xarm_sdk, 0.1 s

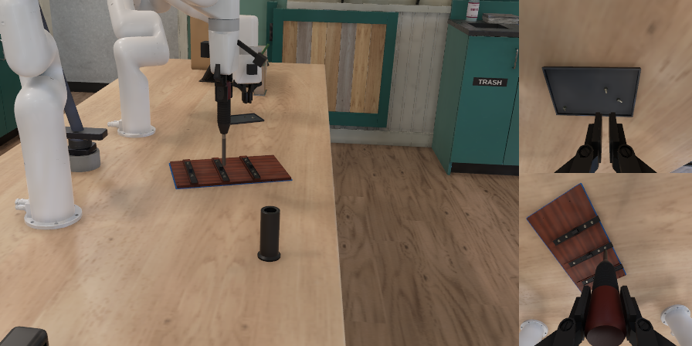R 416 -65 252, 0 0 -100, -14 -99 0, 34. L 409 547 86, 2 -11 -99, 88 47 -3, 8. Camera 629 -1479 593, -8 93 -37, 100 9 2
right.set_servo_cartesian([416.1, -65.3, 252.5, -180.0, 0.1, -7.9])
right.set_gripper_position(327)
left.set_servo_cartesian([408.7, 547.1, 86.4, -178.0, 6.0, 118.6])
left.set_gripper_position(76)

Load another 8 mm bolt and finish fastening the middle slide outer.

right.set_servo_cartesian([416.2, -65.1, 253.6, -180.0, 0.1, -7.9])
right.set_gripper_position(0)
left.set_servo_cartesian([409.3, 545.2, 66.4, -178.0, 6.0, 118.6])
left.set_gripper_position(86)
